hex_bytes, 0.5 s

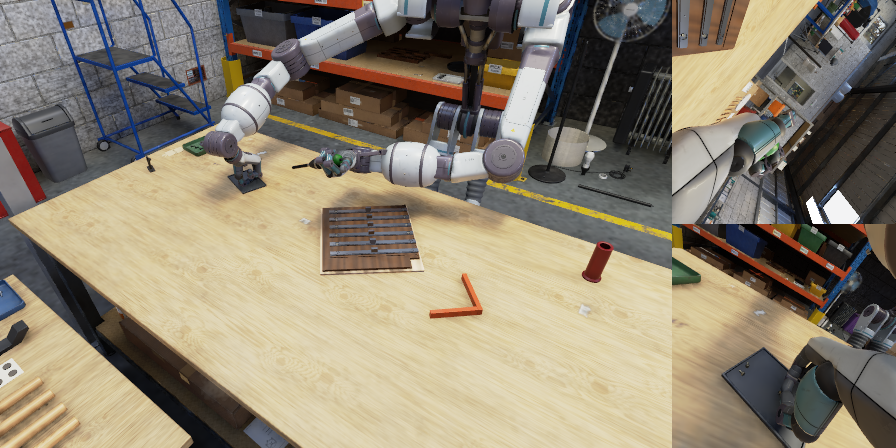R -347 843 1388, -5 100 5, 63 0 77, 0, tips 24 49 133, 28 65 135, 9 54 84. L -49 546 1112, -42 -87 -27, 35 -42 84, 0, tips 85 -117 98, 31 -60 103, 7 -52 92. Base. Camera 844, -2 60 80, 100 3 0

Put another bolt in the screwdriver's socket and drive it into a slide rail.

8018007EB800800800FF2800800800800800800800800800800800800800800800FFF800800800800800800800800800800800800
